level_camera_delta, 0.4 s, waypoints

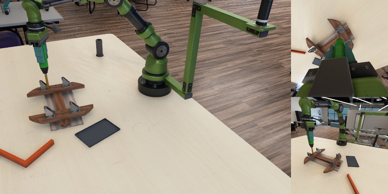R -422 474 1035, 0 100 0, 3 0 100, 34. Camera 674, 2 54 84, 100 -3 0

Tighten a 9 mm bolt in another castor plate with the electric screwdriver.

R500504500500500500466
